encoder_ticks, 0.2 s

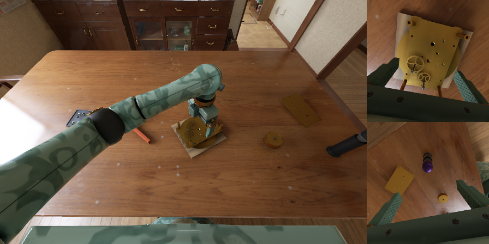R joints 86 86 -50 84 -152 149 -137, 401 -582 305, 3 5 -100, -96 27 -2, 110. L joints 70 -4 -68 74 99 -128 54, 484 -65 75, 0 0 -100, -87 -50 0, 110. Torso joints 269. Base. Head 0 55. Camera 167 -1 533, 57 0 -82, 0 -100 0
3024,3025,1477,3007,317,3748,486,110,2845,2000,1275,2895,3177,589,2664,110,269,0,0,2048,2047,2674

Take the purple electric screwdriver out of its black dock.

3039,3027,1465,3000,263,3783,476,110,2845,2000,1275,2895,3177,589,2664,110,269,0,0,2048,2047,2674
